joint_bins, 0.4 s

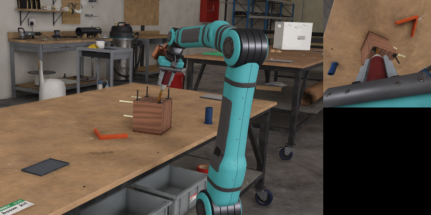R joints 38 -14 109 8 64 -1, 494 -307 257, 37 -13 -92, 61 78 13, 35. Base. Camera -501 1337 555, 51 -83 -21, -85 -53 3

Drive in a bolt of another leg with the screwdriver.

127 131 124 125 134 185 0 128 128 128
